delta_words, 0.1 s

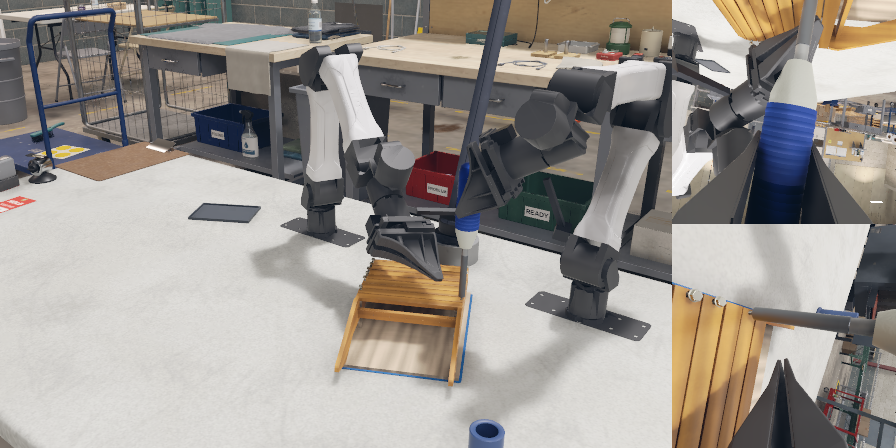R 154 512 1020, 20 50 -84, 27 -86 -44, 3. L 194 396 1012, -79 48 39, -44 -1 -90, 37. Camera 618, -1 38 92, 100 2 0

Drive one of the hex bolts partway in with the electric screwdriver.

R right 0 tipaway 0 L right 0 close 10
